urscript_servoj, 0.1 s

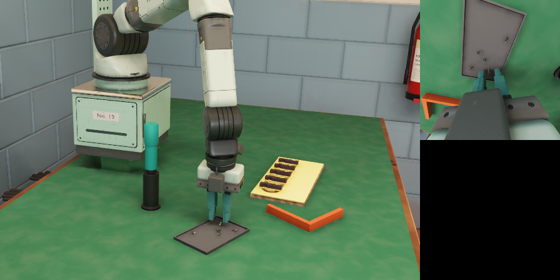R joints 35 58 -9 101 26 25 29, 362 -329 29, 0 7 -100, -100 4 0, 22. Camera 577 -1385 552, -21 93 -31, 97 24 4
servoj([0.6031, 1.0203, -0.1509, 1.7676, 0.4486, 0.4445, 0.5127])
rq_move(194)

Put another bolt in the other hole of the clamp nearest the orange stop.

servoj([0.6656, 1.0370, -0.1023, 1.6942, 0.3450, 0.5770, 0.3450])
